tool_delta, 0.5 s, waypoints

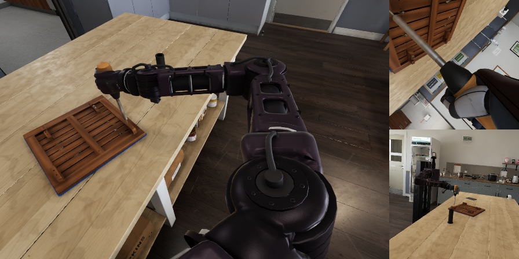R -263 333 491, -43 13 89, -87 21 -45, 0, tips 31 51 88, 17 31 69, 5 25 65, -7 21 62, -18 23 63. Base. Head -51 50. Camera 1300, 0 77 64, 100 0 0

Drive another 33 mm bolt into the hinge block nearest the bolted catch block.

R512503501500501500500t498513492i500505474m500513481r499514481l499510474 B500500500
